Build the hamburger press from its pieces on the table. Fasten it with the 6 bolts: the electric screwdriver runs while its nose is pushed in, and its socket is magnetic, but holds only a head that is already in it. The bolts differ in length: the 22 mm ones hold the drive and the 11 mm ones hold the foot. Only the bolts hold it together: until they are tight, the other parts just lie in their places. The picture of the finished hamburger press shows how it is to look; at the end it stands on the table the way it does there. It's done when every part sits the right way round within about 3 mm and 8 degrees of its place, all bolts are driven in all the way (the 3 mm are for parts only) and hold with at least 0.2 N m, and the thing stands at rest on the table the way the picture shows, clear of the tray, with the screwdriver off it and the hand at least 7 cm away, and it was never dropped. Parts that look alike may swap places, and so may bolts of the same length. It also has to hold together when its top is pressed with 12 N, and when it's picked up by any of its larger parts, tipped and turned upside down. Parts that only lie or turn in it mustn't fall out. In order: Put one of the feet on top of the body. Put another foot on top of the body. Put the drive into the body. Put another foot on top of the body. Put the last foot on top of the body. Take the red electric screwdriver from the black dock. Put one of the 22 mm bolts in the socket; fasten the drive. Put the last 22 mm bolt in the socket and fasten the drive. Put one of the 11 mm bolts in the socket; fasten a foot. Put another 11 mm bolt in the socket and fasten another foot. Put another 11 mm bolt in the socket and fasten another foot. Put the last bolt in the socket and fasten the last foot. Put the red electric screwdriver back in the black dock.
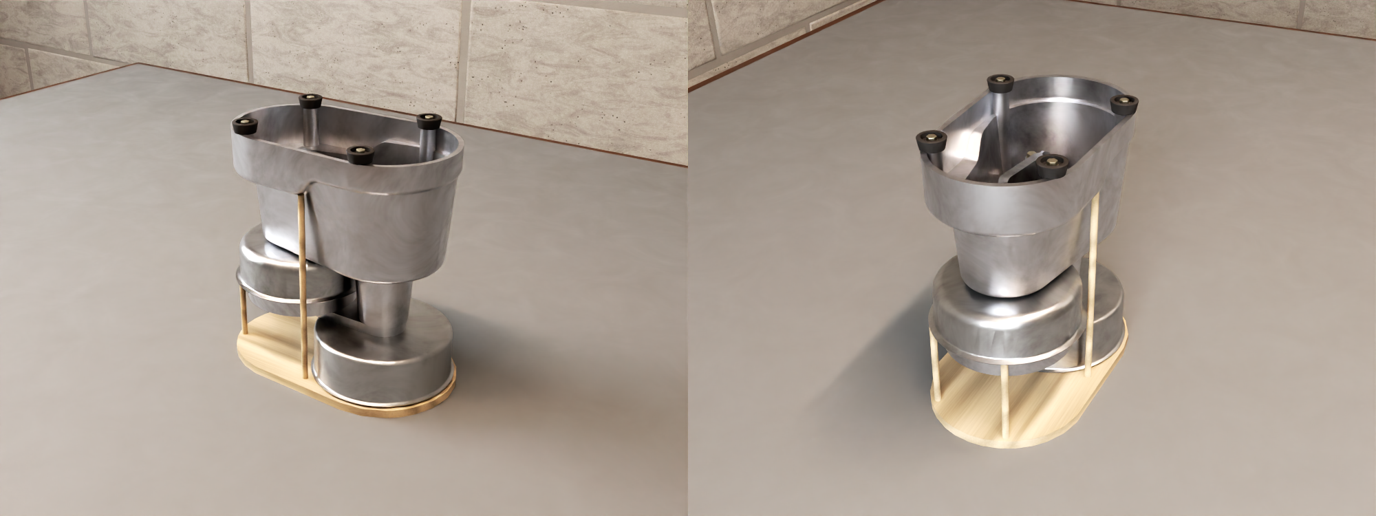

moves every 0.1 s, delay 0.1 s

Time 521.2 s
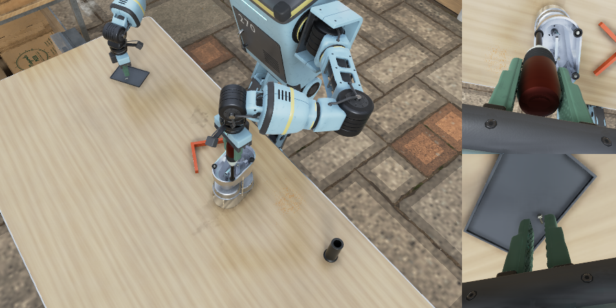C556 R391821577500600500542500409014e430741638 L504746421500600499442501581037e580704423

hold
hold
hold
L500504500
L500505500
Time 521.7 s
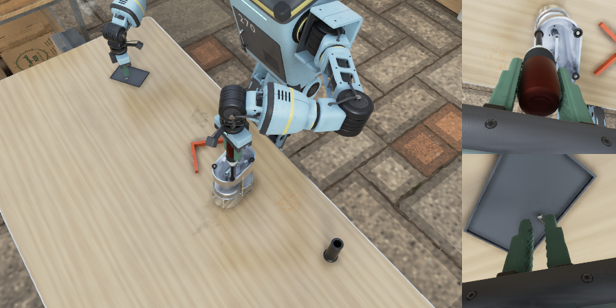C556 R391821577500600500542500409014e430741638 L504746421500600499442501581037e580704423

hold
hold
hold
hold
hold
